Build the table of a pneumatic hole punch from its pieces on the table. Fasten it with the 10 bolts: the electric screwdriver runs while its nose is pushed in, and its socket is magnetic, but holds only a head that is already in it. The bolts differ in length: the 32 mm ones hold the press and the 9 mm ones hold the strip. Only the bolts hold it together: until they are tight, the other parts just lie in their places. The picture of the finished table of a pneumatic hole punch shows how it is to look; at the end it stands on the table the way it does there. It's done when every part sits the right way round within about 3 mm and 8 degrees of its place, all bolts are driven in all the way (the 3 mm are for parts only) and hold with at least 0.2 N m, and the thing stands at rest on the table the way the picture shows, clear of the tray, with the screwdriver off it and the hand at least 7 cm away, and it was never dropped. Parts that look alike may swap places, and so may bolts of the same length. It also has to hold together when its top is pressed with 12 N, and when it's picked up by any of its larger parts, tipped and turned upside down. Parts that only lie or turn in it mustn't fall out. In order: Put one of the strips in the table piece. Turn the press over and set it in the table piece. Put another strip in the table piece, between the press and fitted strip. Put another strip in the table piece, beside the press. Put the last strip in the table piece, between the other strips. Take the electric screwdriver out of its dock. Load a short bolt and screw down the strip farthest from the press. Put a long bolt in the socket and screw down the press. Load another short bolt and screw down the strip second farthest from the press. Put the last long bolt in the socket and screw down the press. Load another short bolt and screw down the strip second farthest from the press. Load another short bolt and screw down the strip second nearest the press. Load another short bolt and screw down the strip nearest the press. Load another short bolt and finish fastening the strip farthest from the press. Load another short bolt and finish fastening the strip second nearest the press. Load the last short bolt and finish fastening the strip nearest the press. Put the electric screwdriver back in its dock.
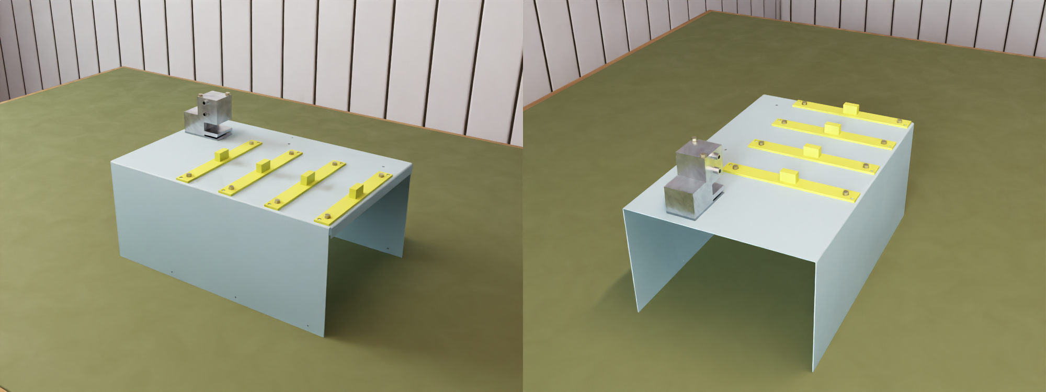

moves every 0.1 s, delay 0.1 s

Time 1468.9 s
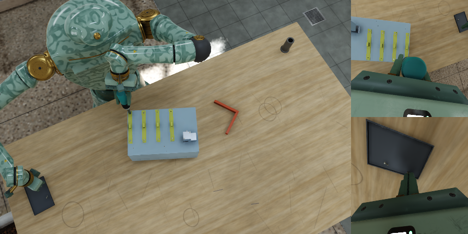C572 R346835285506600499412506547002e302771344 L446770356497589454400501508033e519728393

R543479514494478486500
R545480515493477486500
R545480515491477486500
R546480514490478485500
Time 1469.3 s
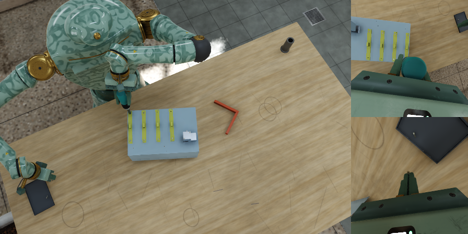C572 R364826291525597495405525516002e301770345 L446770356497589454400501508033e519728393

R546479514489478485500
R546478514488478486500
R546477513486479487500
R546476512485480487500
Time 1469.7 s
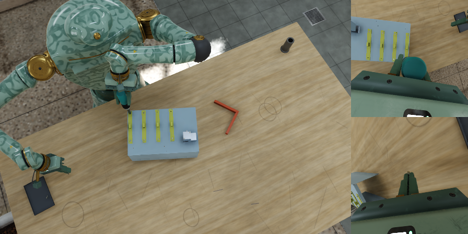C572 R386816297549587491414545475002e302771344 L446770356497589454400501508033e519728393

R546477513484481486500e507504493
R545478513483481486500
R544477513482482487500
R545478515481484488500 L500500501
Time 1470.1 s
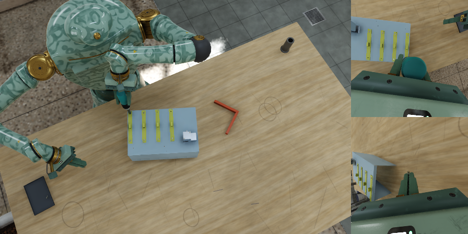C572 R406807302567573488436549441002e306774340 L446770356497589454400501508033e519728393

R546478516479485487500 L500502501
R545478515478485487500 L501504501
R545478513478486488500 L501505501
R545477512478488488500 L500505500
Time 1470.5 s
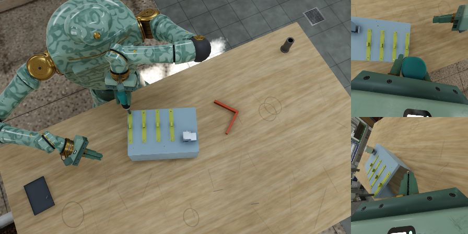C572 R423798308580558485457538418002e311779336 L446770356497588453400501508033e520728393

R544476511477489488500
R542478510478490489500e528513485
R540482509481492491500 L499503501
R535487507486495493500
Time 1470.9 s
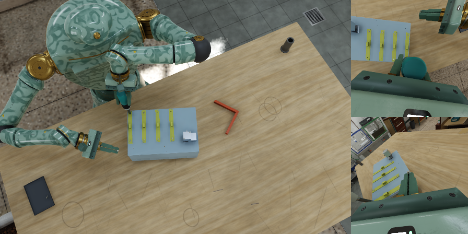C572 R441789312591539484477513404002e322785330 L446771356497588453400501508033e519728393

R528492503492497495500
R520496501496499498500
R512499500498500499500 L500503500
R505501500
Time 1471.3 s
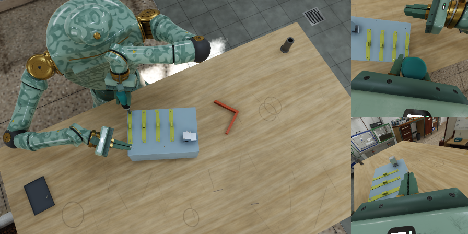C572 R454785314594530484483501401002e334790326 L446771356498588453400502508033e519728393

hold
hold
hold
hold
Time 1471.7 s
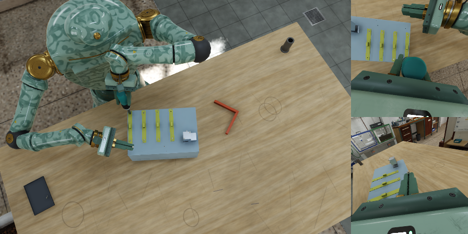C572 R455786314594529484483500401002e335791325 L446771356497588453400501508033e519728393

hold
R500499500
hold
hold
